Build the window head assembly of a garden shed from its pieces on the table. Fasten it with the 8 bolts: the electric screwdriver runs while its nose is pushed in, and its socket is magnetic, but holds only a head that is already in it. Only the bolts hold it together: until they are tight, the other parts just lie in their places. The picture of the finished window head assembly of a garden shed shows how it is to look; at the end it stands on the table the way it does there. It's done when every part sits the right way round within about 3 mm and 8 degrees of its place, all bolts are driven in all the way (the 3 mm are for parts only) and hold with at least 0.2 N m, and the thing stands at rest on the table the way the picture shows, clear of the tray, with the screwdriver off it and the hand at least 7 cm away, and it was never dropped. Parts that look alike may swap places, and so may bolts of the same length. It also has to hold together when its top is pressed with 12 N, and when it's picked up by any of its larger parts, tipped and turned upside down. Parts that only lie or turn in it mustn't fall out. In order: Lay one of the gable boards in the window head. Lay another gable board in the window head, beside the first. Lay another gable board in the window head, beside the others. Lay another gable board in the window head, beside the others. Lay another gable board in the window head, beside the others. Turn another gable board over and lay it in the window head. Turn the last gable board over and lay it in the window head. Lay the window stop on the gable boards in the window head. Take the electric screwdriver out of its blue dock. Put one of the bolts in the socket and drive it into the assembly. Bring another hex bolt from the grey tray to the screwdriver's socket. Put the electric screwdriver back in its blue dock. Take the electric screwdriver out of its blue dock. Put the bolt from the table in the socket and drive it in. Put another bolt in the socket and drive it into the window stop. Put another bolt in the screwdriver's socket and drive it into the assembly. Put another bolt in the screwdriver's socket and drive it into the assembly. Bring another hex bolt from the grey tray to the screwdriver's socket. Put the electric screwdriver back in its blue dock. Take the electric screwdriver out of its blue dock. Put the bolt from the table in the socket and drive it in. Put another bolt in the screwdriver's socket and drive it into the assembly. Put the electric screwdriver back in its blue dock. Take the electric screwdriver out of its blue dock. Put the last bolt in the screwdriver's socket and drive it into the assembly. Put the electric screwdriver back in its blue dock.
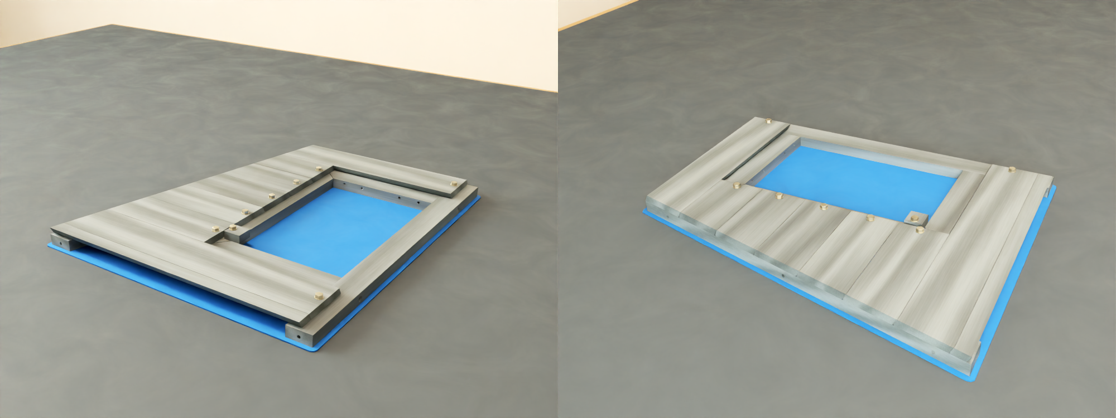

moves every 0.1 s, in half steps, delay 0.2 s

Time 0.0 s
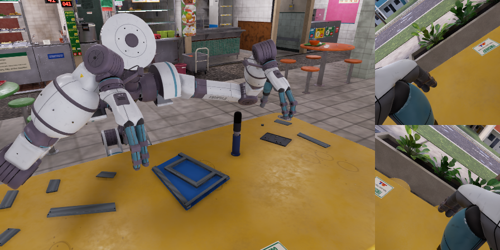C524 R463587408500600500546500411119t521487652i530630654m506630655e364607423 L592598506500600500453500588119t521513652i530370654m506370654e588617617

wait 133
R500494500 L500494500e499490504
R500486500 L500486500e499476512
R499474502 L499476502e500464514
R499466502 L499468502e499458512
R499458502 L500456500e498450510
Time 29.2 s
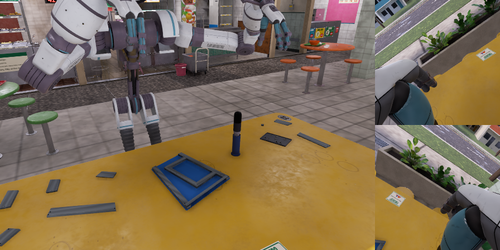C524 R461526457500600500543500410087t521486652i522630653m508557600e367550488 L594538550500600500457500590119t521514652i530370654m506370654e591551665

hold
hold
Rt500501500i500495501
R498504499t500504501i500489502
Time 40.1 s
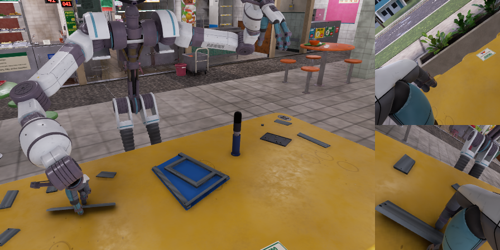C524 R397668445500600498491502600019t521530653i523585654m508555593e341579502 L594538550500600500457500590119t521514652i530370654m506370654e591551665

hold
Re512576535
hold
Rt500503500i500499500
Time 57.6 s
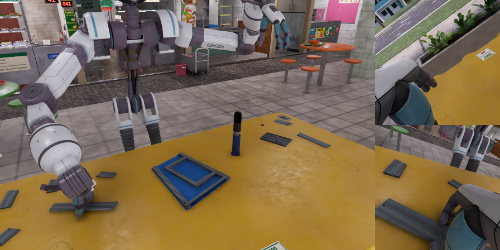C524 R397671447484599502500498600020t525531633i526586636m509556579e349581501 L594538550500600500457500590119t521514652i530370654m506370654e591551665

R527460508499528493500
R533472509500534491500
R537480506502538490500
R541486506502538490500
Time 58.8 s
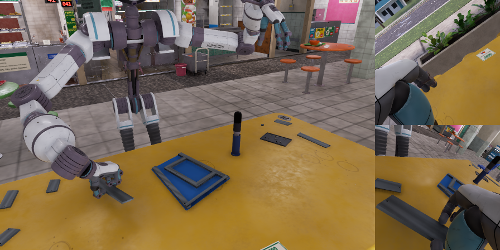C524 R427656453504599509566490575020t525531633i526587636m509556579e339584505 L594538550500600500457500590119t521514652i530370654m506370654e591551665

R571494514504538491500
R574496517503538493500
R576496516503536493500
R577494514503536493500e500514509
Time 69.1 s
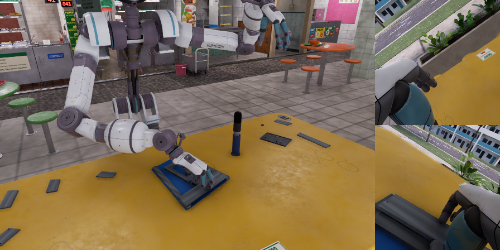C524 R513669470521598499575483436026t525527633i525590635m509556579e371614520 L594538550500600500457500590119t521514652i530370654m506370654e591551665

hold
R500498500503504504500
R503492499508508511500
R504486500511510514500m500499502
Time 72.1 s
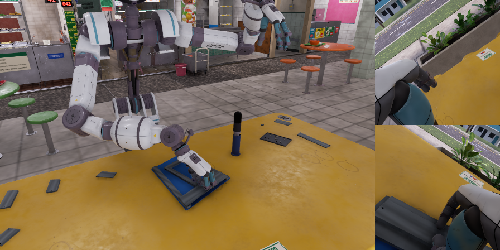C524 R514668469510599507571498429003t524541633i527575636m509555593e380611517 L594538550500600500457500590119t521514652i530370654m506370654e591551665

R500514500
R500512500
R498510499
R496508498
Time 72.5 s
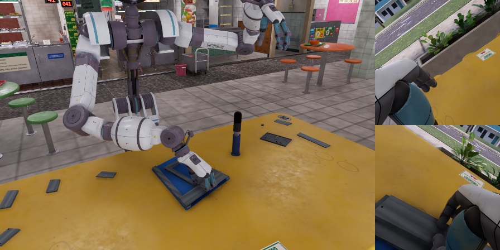C524 R514669469510599507571498429002t524542632i527575635m509555593e380611518 L594538550500600500457500590119t521514652i530370654m506370654e591551665

hold
R499508497
R503506499
R501506503t500500502i499501501
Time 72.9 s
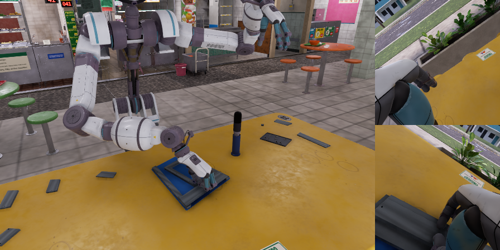C524 R514669469510599507571498429002t524542632i527574635m509555593e380611517 L594538550500600500457500590119t521514652i530370654m506370654e591551665

hold
R497508501
R498508499
Rt501499502
hold
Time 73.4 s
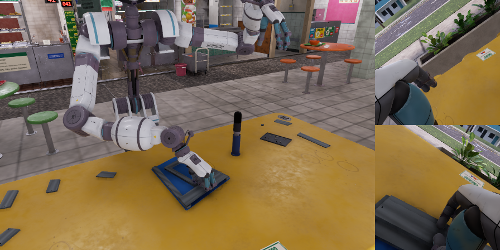C524 R514669469510599507571498429002t524543633i527575635m509555593e380611518 L594538550500600500457500590119t521514652i530370654m506370654e591551665

Rt501498502
hold
Re521556559
R498506499
R499504502t501498501
R497490496
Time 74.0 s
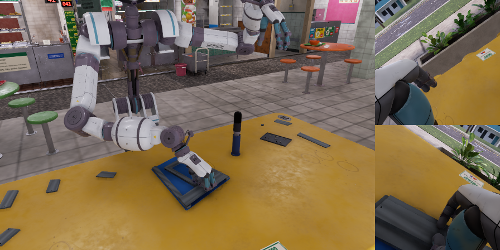C524 R515669469511599508571498429002t524542633i527575635m509555593e382618524 L594538550500600500457500590119t521514652i530370654m506370654e591551665

R494474499t500498500
R489458499500502500500t499500499
R487450500t499501499
R487456500502500501500
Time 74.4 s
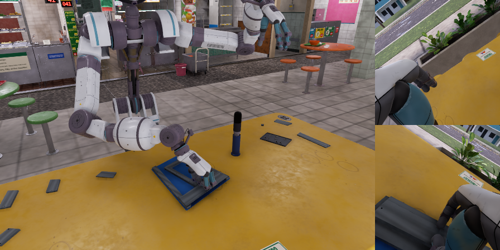C524 R514665469510599507571498429004t525540634i526575636m509555593e381617524 L594538550500600500457500590119t521514652i530370654m506370654e591551665

R489470499
R494484499
hold
hold
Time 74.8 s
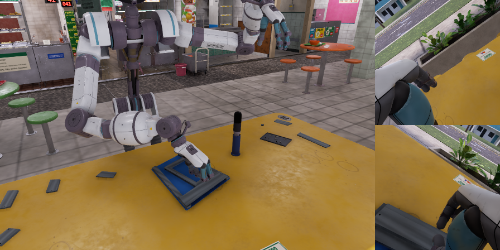C524 R511657469510599508570498429004t524541634i526575636m509555593e379616522 L594538550500600500457500590119t521514652i530370654m506370654e591551666

hold
hold
hold
hold
hold
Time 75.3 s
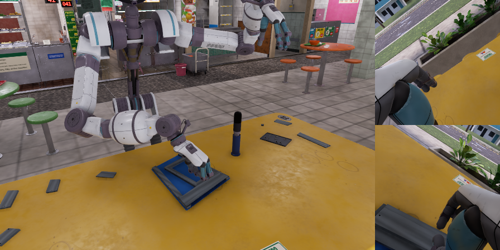C524 R511656469510599508570499429003t524541634i526575636m509555593e379616522 L594538550500600500457500590119t521514652i530370654m506370654e591551665

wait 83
R500496500t500496500i500504500
R500490500t500493499i499507499
R496478500500502500500t500490501i499510499
R488464501500504500500t500489501i499511499
R469462501500514500500t500490500i499509500
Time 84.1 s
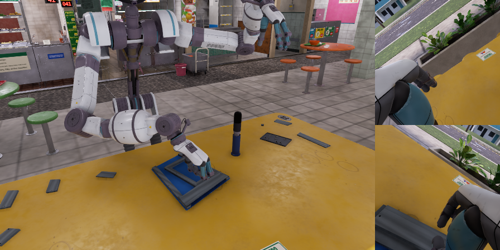C524 R510653469510599508570499428016t524533634i526584635m509555593e379615521 L594538550500600500457500590119t521514652i530370654m506370654e591551665

R445468499500526500500e457504506
R428478499500534500500
R422482496500536500500
R419492499500534500500
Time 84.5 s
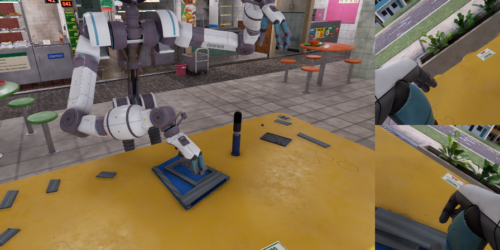C524 R498646469512599505554498416027t524525633i525591635m509555593e370616523 L594538550500600500457500590119t521514652i530370654m506370654e591551666

R414494499500532500500
R408494499500532500500e437508521
R402496496499532502500
R400498497501530503500
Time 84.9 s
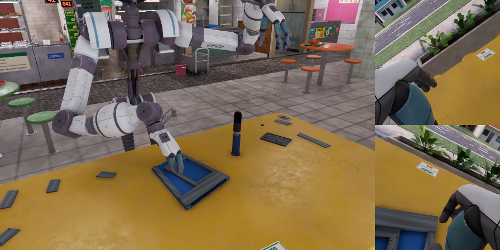C524 R479645468514599502532497405027t524525633i525591635m509555593e358619528 L594538550500600500457500590119t521514652i530370654m506370654e591551666

R402498496502528501500
R402498496500528500500e433496524
R397500498499526502500
R394502499501526503500
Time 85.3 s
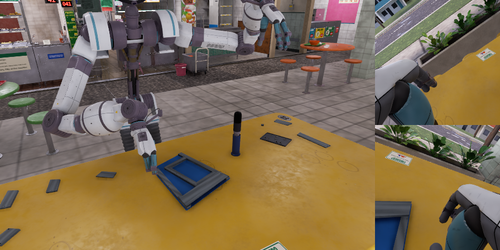C524 R457644467515599499511497401027t524525633i525591635m509555593e343620534 L594538550500600500457500590119t521514652i530370654m506370654e591551666

R394504499501526503500
R394502499499526502500e430484531
R397500498500526500500
R400500497502524501500
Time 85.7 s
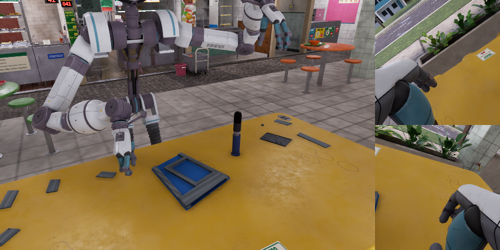C524 R437644467514599496494497400027t524525633i525591635m509555593e327618541 L594538550500600500457500590119t521514652i530370654m506370654e591551666

R400502497502524501500e436478527
R400502497499526502500
R397502498499526502500
R398502496502524501500e438468533
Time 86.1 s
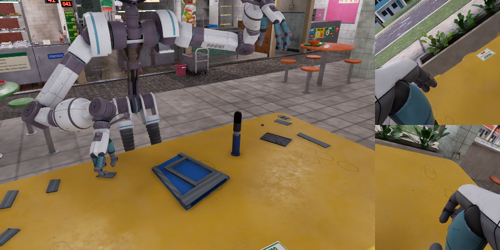C524 R415644466514599494475497403027t524525633i525591635m509555593e313613548 L594538550500600500457500590119t521514652i530370654m506370654e591551665

R398504496502524501500
R398504496499526502500
R398506496499526502500e445466532
R398504496500526500500
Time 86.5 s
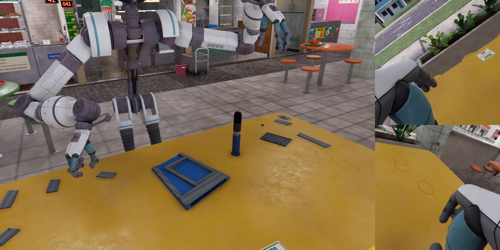C524 R393645465513599491458498409027t524525633i525591635m509555593e300606556 L594538550500600500457500590119t521514652i530370654m506370654e591551666

R398504496502526501500
R397506498501526503500
R396508495499526502500e460466534
R398510496500526500500
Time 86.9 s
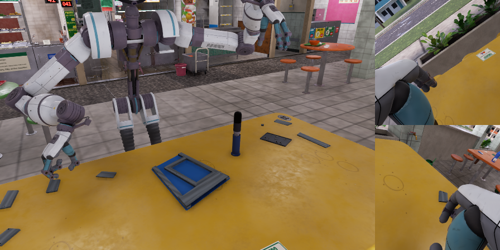C524 R370645464511599489441498419027t524525633i525591635m509555593e289599564 L594538550500600500457500590119t521514652i530370654m506370654e591551666

R398508496500528500500
R400510497499530502500e478488532
R403512499499530502500
R408514499501532503500
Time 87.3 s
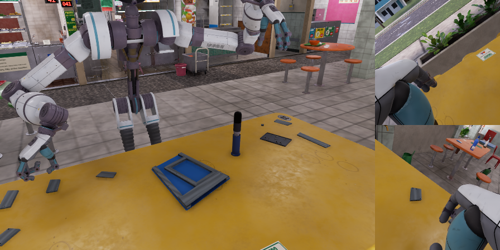C524 R348647463510599487425498433027t524525633i525591635m509555593e282594572 L594538550500600500457500590119t521514652i530370654m506370654e591551666

R410516498502532501500e497504521
R418518497500534500500
R425518495499536502500
R434524495499534502500e512520503
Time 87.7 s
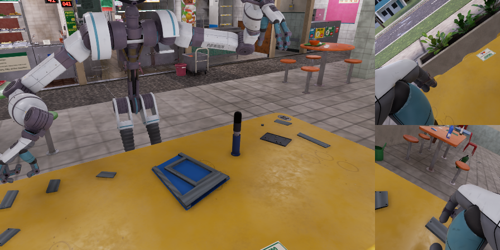C524 R328650463507599485412499453027t524525633i525591635m509555593e281595578 L594538550500600500457500590119t521514652i530370654m506370654e591551665

R441530494499530502500
R460534496501520503500
R480532500501510503500
R493524501
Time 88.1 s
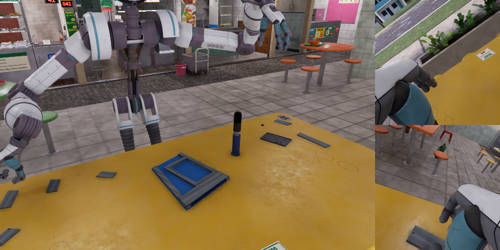C524 R315657462503599484404499473027t524525633i525591635m509555593e283599579 L594538550500600500457500590119t521514652i530370654m506370654e591552665

R499516502
hold
hold
hold
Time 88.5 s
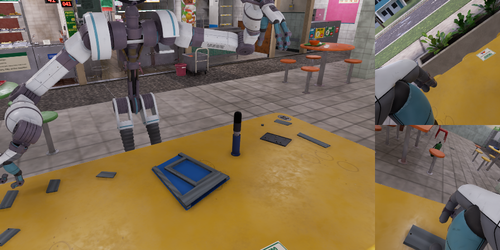C524 R314660462502599484403498474027t524525633i525591635m509555593e285601579 L594538550500600500457500590119t521514652i530370654m506370654e591551665

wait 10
R500502500
R500508500
R500518500
R498532499e505506503
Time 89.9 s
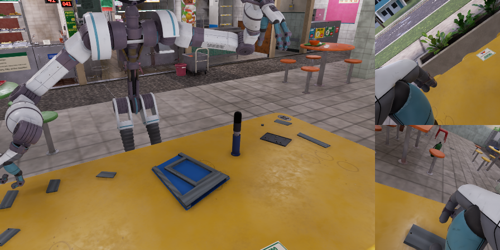C524 R315661462502599484403498474027t524525633i525591635m509555593e285601579 L594538550500600500457500590119t521514652i530370654m506370654e591551665

R499544497
R499544497
R499538497
R498522499498500499500
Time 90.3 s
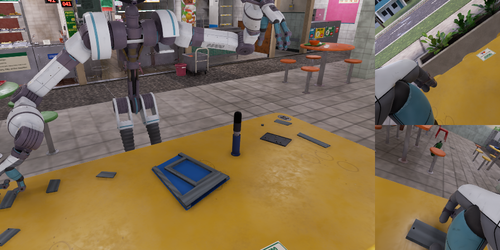C524 R314670462502599484403498474027t524525633i525591635m509555593e287604579 L594538550500600500457500590119t521514652i530370654m506370654e591551665

R500514500
R499506502
hold
hold
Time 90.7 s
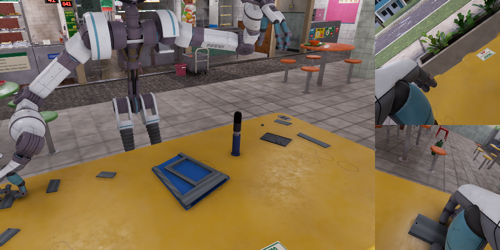C524 R314673461503599484403498474027t524525633i525591635m509555593e288605580 L594538550500600500457500590119t521514652i530370654m506370654e591551665

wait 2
R500502500
R502506501
R503512504
R501514503
R501512503
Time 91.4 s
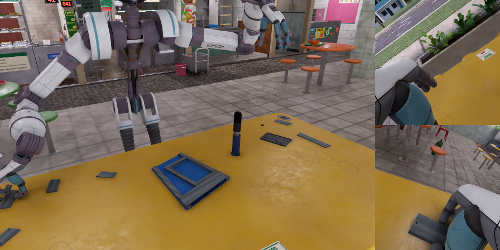C524 R314673462503599483403498474027t524526632i525591635m509555593e288606580 L594538550500600500457500590119t521514652i530370654m506370654e591551665

R502510501
Rt500499502
R499508502
Rt499498502
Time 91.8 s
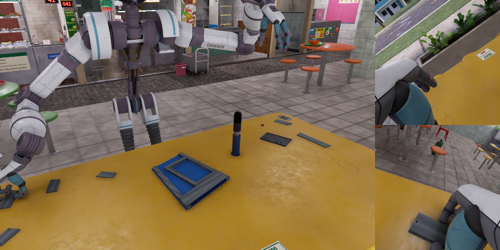C524 R315673462503599483403498474026t524526632i525591635m509555593e288606580 L594538550500600500457500590119t521514652i530370654m506370654e591551665

R500508500t499498502
R500506500t499501501i500498500
Rt500501500
Rt500504499i501496499m500500497
R500508500t500507499i501494498m500499496
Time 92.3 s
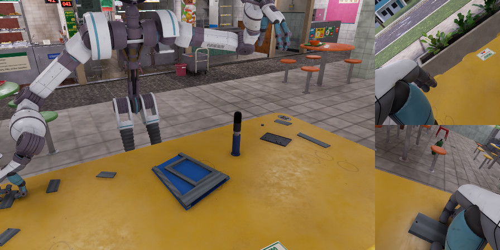C524 R315673462503599484403499474025t525527633i525590635m509555593e288606580 L594538550500600500457500590119t521514652i530370654m506370654e591551665

Rt500507499i501494498
Rt500507499m500500496
R497506501i500495499m500500496
Rt500507499m500500496
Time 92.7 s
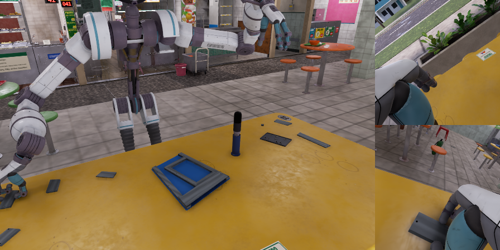C524 R315673462503599484403499474022t524528633i525587634m509554589e288606580 L595538550500600500457500590119t521514652i530370654m506370654e591551665

Rm500500496
Rm500500496
Rm500500496
Rt500507498m500500496
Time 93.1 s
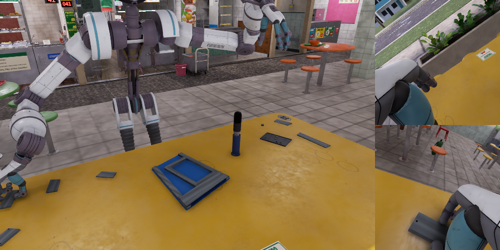C524 R315673462503599483403498474021t525529633i525586634m509554584e288606580 L594538550500600500457500590119t521514652i530370654m506370654e591551665

Rm500501497
hold
Rm500501499
hold
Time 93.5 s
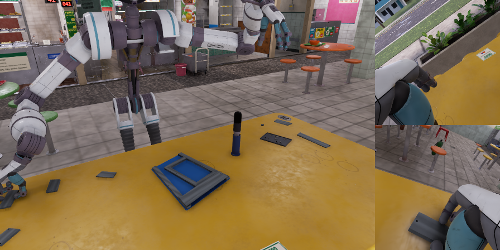C524 R315673462503599483403498474021t525529633i525587634m509555579e288606580 L594538550500600500457500590119t521514652i530370654m506370654e591551665

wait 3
R498504499
R498498499
R498482499
R500462500t501507498i501494499
R522452501500490500500
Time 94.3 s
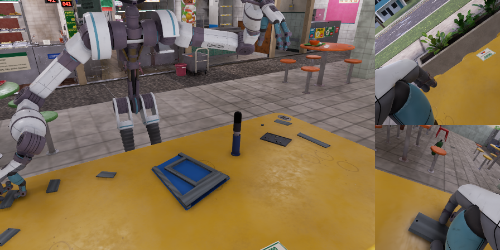C524 R315672462503599484403498474020t525530633i525587634m509555579e288605580 L594538550500600500457500590119t521514652i530370654m506370654e591551665

R547456502497474501500t500506498e478472499
R564466501497466501500
R571476500496464500500
R577484501496464500500e489484495
